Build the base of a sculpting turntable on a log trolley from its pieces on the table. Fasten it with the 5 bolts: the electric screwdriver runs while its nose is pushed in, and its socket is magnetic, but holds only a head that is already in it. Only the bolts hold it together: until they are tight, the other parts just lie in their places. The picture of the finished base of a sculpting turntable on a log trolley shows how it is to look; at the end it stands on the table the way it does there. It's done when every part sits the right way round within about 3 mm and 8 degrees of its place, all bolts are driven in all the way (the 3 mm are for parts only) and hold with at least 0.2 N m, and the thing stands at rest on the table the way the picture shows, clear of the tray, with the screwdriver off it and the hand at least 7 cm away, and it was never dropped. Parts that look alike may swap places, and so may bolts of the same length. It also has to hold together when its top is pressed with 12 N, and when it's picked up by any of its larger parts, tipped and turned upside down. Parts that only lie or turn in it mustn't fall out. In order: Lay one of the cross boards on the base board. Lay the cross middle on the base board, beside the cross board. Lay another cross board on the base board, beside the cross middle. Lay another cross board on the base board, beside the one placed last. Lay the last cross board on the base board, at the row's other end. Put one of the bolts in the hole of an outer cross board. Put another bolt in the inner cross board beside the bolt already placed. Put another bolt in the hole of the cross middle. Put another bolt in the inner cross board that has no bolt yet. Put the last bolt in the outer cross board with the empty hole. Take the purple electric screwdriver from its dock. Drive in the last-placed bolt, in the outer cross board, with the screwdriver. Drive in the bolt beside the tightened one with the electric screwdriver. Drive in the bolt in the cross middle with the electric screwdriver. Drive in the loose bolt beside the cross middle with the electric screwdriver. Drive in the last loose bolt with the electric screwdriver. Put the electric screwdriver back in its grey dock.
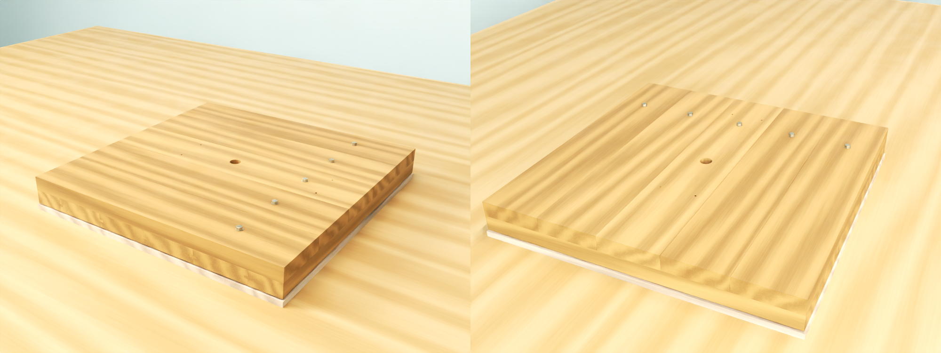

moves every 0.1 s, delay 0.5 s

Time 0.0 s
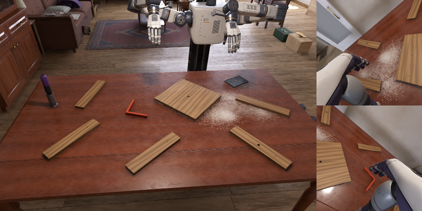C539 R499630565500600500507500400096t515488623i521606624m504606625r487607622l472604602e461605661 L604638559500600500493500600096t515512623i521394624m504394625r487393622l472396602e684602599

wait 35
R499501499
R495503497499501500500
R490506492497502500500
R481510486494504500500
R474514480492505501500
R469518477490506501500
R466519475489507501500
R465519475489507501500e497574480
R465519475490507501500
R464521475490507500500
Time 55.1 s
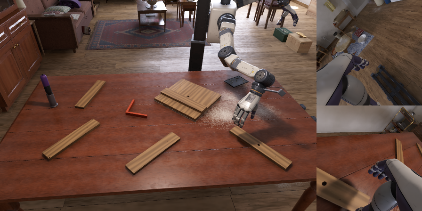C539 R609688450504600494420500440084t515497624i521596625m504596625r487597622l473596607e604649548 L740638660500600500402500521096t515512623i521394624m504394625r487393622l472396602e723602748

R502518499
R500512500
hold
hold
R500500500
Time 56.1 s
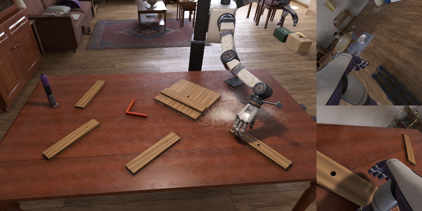C539 R613705449504600494421500439084t515497624i521596625m504596625r487597622l473596607e609654549 L740638660500600500402500521096t515512623i521394624m504394625r487393622l472396602e723602748

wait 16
R500502500
R500505500
R501509500
R501512500
R500514500
R500513501
R499509501
R499506500
hold
hold
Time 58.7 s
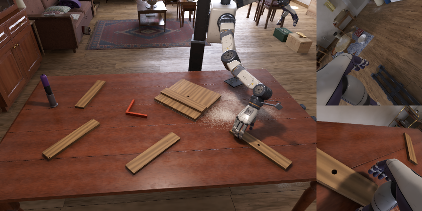C539 R613708449504600494421500439084t515497624i521596625m504596625r487597622l473596607e610655549 L740638660500600500402500521096t515512623i521394624m504394625r487393622l472396602e723602748

hold
Rt500506500i500494500m500495500r500495500l500496502
hold
Rt500506500i500494500m500495500r500495500l500496502
Rt500506500i500494500m500495500r500495500l500497501
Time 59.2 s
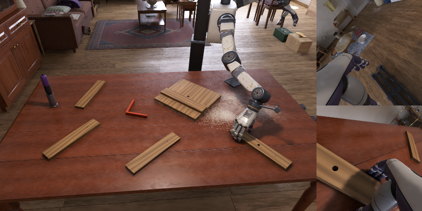C539 R612713449504600494421500439084t515497624i521596625m504596625r487597622l473596607e611657549 L740638660500600500402500521096t515512623i521394624m504394625r487393622l472396602e723602748

Rt500506500i500494500m500495500r500495500l500496501
Rt500506500i500494500m500495500r500495500l500496500
Rt500505500i500499500m500495500r500495500l499498500
Rt500505500m500495500r500495500l499501499
Rt500500501m500495500r500495500l499503498
Rt501510500i500494500m500498500r500499500l499499498
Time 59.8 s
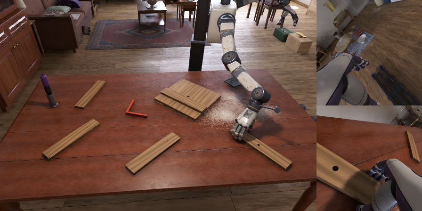C539 R613712449504600494421500439070t515505624i521588625m504590625r488590622l473590609e611657549 L740638660500600500402500521096t515512623i521394624m504394625r487393622l472396602e723602748

Rt501525496i500487499m500495499r500498500
Rt503537491i500482498m500492498r500496500
Rt502535492i500482498m500491498
Rt503535491i500479497m500488498l500498500
hold
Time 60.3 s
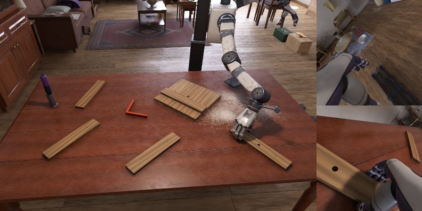C539 R613712449504600494421500439060t515509625i521585625m504583625r488583622l473583611e611657549 L740638660500600500402500521096t515512623i521394624m504394625r487393622l472396602e723602748

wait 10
Rt502535491
hold
hold
hold
Rm501489498r501495499
Ri499479497
hold
hold
hold
hold
R500497500
R500491500
R500481500
R500472501r500495500
R497467504
R493466509
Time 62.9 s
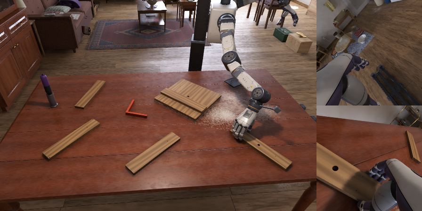C539 R613713449504600494421500439056t515513624i521583625m504584625r488584621l473579609e611657549 L740638660500600500402500521096t515512623i521394624m504394625r487393622l472396602e723602748

R488472516500499499500
R482477523499498499500
R476482529
R470483536499499499500
R467484542499499499500
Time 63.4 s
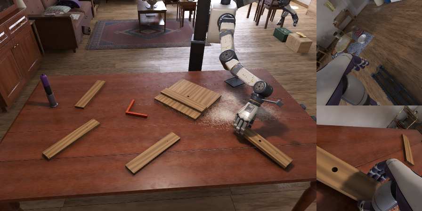C539 R612702450504600494421500439056t515513624i521583625m504584625r488584621l473579609e607654549 L740638660500600500402500521096t515512623i521394624m504394625r487393622l472396602e723602748

R465486545499499499500e462529533
R465489545499498499500
R466493546
R466496546499498498500
R467497547e473521539
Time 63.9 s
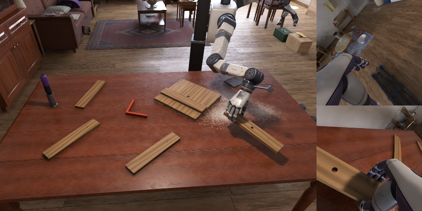C539 R602691464505600493422500437056t515513624i521583625m504583625r488583622l473579609e591663556 L740638660500600500402500521096t515512623i521394624m504394625r487393622l472396602e723602748

R467498548
R467499548500498499500
R466500547
R465501546499498498500
R465502545499498498500e483513547
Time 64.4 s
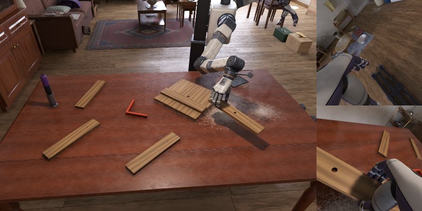C539 R585687486506599491424499435055t515513624i521583625m504583625r488583622l473579609e575676573 L740638660500600500402500521096t515512623i521394624m504394625r487393622l472396602e723602748

R466504546
R467504546499498499500
R467505546
R466507545499499499500
R466509546499499499500
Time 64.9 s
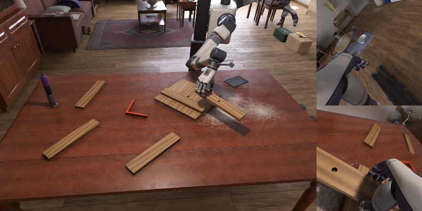C539 R569686509508599490425499434055t515513624i521583625m504583625r488583622l473579609e564685593 L740638660500600500402500521096t515512623i521394624m504394625r487393622l472396602e723602748

R465511545499498498500
R466514543
R467517539499499499500
R474519531499499499500e518513532
R482519522499499499500e525519515
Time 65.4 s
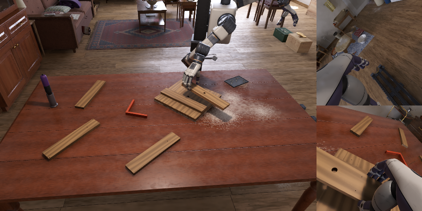C539 R552689531509599489427499432055t515513624i521583625m504583625r488583622l473579609e559690618 L740638660500600500402500521096t515512623i521394624m504394625r487393622l472396602e723602748

R492515511l499499500e523519501
R498510504
R500504501e508507497
R500501500
Rt501535491
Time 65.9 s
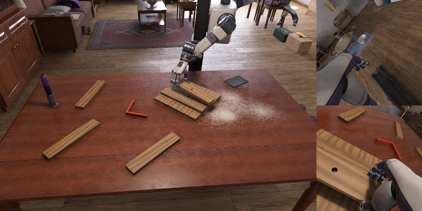C539 R537696550511599488429499430055t515513624i521583625m504583625r488583622l473579609e563694640 L740638660500600500402500521096t515512623i521394624m504394625r487393622l472396602e723602748

hold
hold
hold
hold
hold
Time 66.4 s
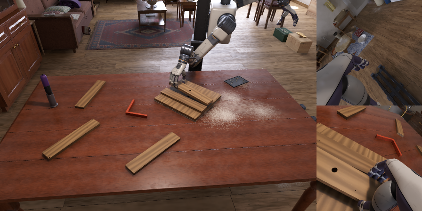C539 R536700552511599488429499430055t515513624i521583625m504583625r488583622l472579609e570699640 L740638660500600500402500521096t515512623i521394624m504394625r487393622l472396602e723602748

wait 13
Rl500499500
hold
hold
hold
R500500500
R500502501499499499500e505504499
R500505501e510507498
R500508501498499499500e513509497
R500509499e513509496
R499509499e512509494
R498507498e510507492
R498506499e510506492
R499504499
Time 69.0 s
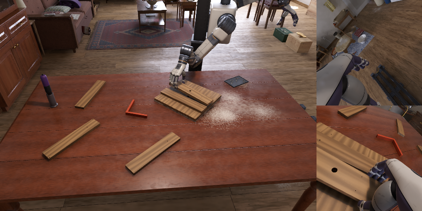C539 R536701552512599488429500429055t515513624i521583625m504583625r488583622l473579609e572701639 L740638660500600500402500521096t515512623i521394624m504394625r487393622l472396602e723602748

R500503499e506503495
R502503497
hold
R505503494
R506503494
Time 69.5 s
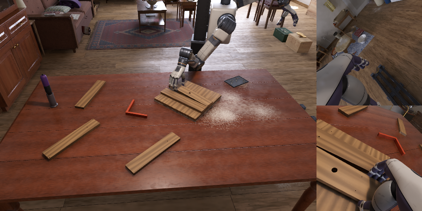C539 R536705551512598487430499429055t515513624i521583625m504583625r488583622l473579609e577705636 L740638660500600500402500521096t515512623i521394624m504394625r487393622l472396602e723602748

R506503493l499500500
R507504493
hold
R507504492
R502502496500500500500 L503502494
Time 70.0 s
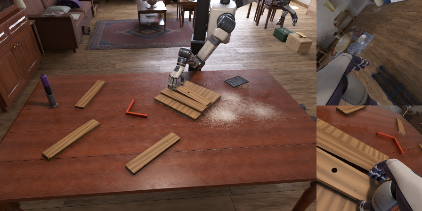C539 R534705552511599487430498429055t515513624i521583625m504583625r488584622l473579609e578705636 L739638661500600500402501521096t515512623i521394624m504394625r487393622l472396602e723602748

hold
R502502496
hold
hold
hold
hold
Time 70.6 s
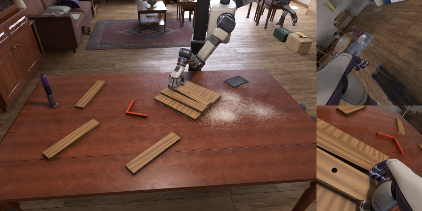C539 R534705552510599487430498429055t515513624i521583625m504583625r488584622l473579609e578705636 L739638661501600499402501521096t515512623i521394624m504394625r487393622l472396602e723602748

hold
hold
hold
hold
hold
hold
hold
hold
hold
hold
Rl500499500
hold
hold
hold
Ri500480497
hold
hold
hold
hold
hold
hold
Rt502535491
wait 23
Rt503535491l499499501
hold
hold
hold
Rt503535490i499478496m500487498r500495500l500497500
hold
hold
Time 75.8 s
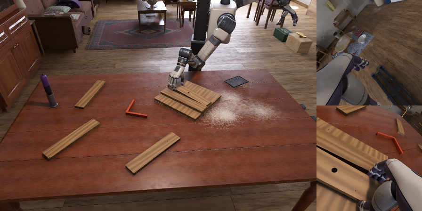C539 R534705553510599487429498429055t515513624i521583625m504583625r488584622l473579609e578705636 L740638661500600500402500521096t515512623i521394624m504394625r487393622l472396602e723602748

Ri500479497l501499500
hold
Rr500496499
hold
Rl499500500
hold
R503502495501500500500
hold
Rl501499500
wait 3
Rl500499500
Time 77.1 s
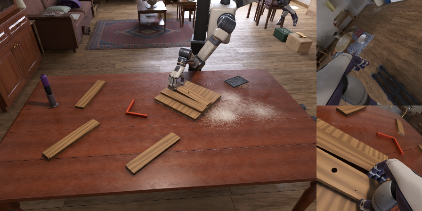C539 R534705552510599487430498429050t515516624i521581625m504581625r488582621l472577610e578705636 L740638661500600500402500521096t515512623i521394624m504394625r487393622l472396602e723602748

Rt502535490
hold
Rl499499500
hold
hold
Rl500499500
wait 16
Rt501535490
hold
hold
hold
hold
hold
hold
Rr501496500
hold
hold
hold
hold
hold
hold
R502500495 L500500496
R502496495e501495499 L500495496
R502488495e501487499 L500488496e500486500
R501479496e501477499 L501479496e500478500
R501472499e501471500 L500473500e500472500
R501466500t503536490l500498500e501467500 L500468502e500467500
R500465500e502464501 L500467501e501466500
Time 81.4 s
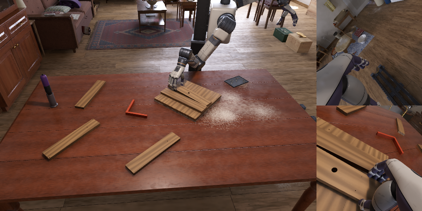C539 R534705553510599487429498429050t515516624i521581625m504581625r488582622l472577609e578705636 L740638661500600500402500521096t515512623i521394624m504394625r487393622l472396602e723602748

R500466499e503462501 L500466499e502466500
R499470500500500499500t503536490e505463502 L500470499e503468500
R500475500l499498500e508467502 L500475501e504473500
R500482500r499496500e509474502 L500483501e505481500
R500491500t503536490e509483502
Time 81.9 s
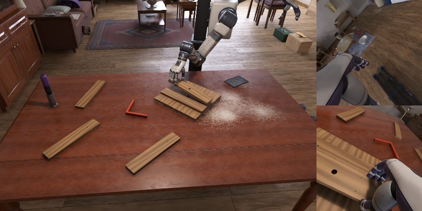C539 R535693551510599487430498429049t514516624i521580626m504580625r488581622l472577609e578695635 L740626660500600500402500521096t515512623i521394624m504394625r487393622l472396602e723591748

Rl499497500
hold
Ri500479496
hold
hold
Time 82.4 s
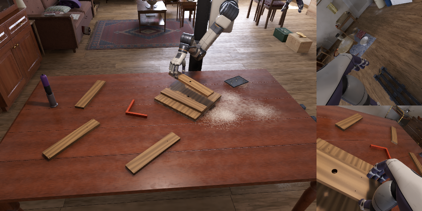C539 R535681551510599488430498429049t515516624i521580626m504580625r488581622l472576609e577682635 L740613660500600500402500521096t515512623i521394624m504394625r487393622l472396602e722578748

hold
hold
Rt501536490
hold
hold
Rr501496500
R500499500499500499500
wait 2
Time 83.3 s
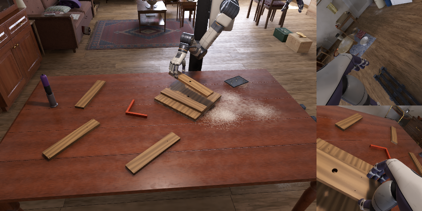C539 R535681551510599488430498429049t516516624i521580626m504580625r487580622l472576609e578680635 L740613660500600500402500521096t515512623i521394624m504394625r487393622l472396602e723577748

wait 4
Rt500536489
R501500500
R501503501t500536490
R501507501498500499500
R501515502497499498500e516508502
R502522502496499498500e526513498
R502528502496499498500e533515495
R502530501496499498500e533514493
R501527501496499498500e530511491
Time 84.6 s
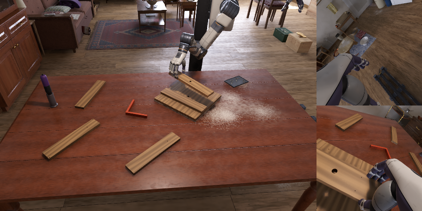C539 R535681551511599487430498429049t515516624i521580626m504580625r488580622l472576609e579680636 L740613660500600500402500521096t515512623i521394624m504394625r487393622l472396602e723577748

R501523501497499498500e526509489
R500515500
R500509500
R500503500
hold
